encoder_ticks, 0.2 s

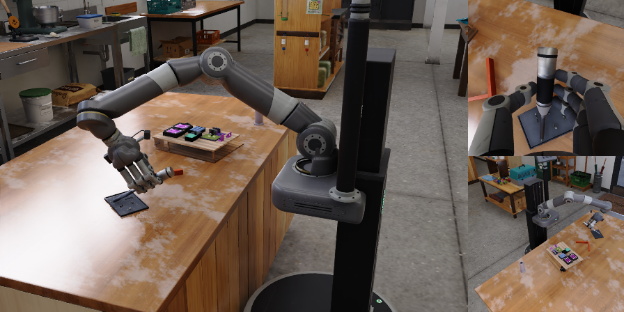R joints -7 51 39 70 -76 127 -113, 547 220 90, -39 -37 -84, -44 88 -19, 28, tips 0 -28 176, 30 24 177, 0 23 178, -30 23 178. Torso joints 587. Base. Camera -206 1396 751, 34 -86 -39, -93 -36 -2
1970,2631,2495,2844,1184,3496,767,28,0,-28,176,30,24,177,0,23,178,-30,23,178,587,0,0,2048

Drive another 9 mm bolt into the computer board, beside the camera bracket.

1963,2638,2487,2827,1180,3506,760,13,0,-2,166,30,10,173,0,10,173,-30,8,172,587,0,0,2048
